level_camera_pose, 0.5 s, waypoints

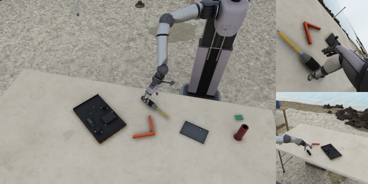R 74 1051 857, 1 100 0, -73 1 -69, 81, tips 12 -9 104, 18 87 105, 4 88 105, -11 88 102. Base. Camera 1125, -1 76 65, 100 1 0
R519763464501600500427501431081t500500500i500500500m500500500r500500500 B500500500

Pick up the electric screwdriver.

R517776464501600500427501431029t502542497i499472500m500481499r500486500
